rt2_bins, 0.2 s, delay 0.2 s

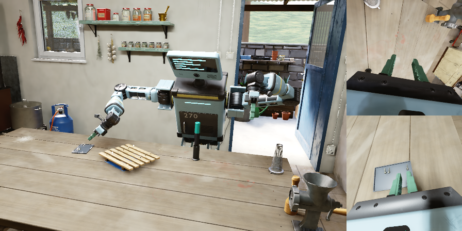R 362 -677 63, 15 -73 -67, -98 -21 0, 14. L 457 330 329, 42 0 -91, 91 0 42, 44. Base. Camera 1877 245 691, -94 -22 -26, -24 97 3

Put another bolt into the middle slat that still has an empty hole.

0 128 127 124 128 128 128 222 128 128 128 128 128 128 154 128 128 128
